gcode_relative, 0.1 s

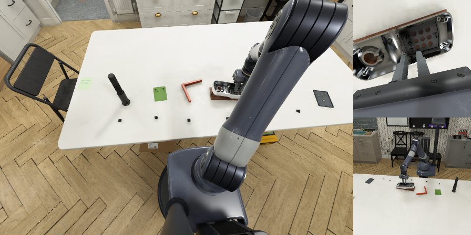R 467 -239 70, 0 -1 -100, -12 -99 1, 20. Base. Camera 5 146 676, 46 -4 -88, -10 -100 0

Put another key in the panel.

G91 G1 X-5.7 Y3.4 Z6.9 A0.0 B0.0 C0.7 S22.4
